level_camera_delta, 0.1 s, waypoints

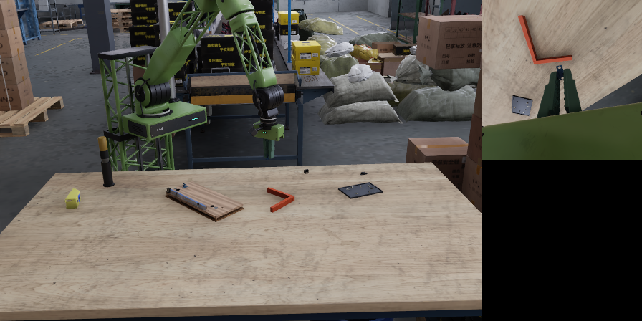R 86 684 1753, 0 100 0, -81 0 58, 9. Base. Camera 845, -1 37 93, 100 3 0

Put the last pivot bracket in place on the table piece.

R501500500499501501498 B453454430
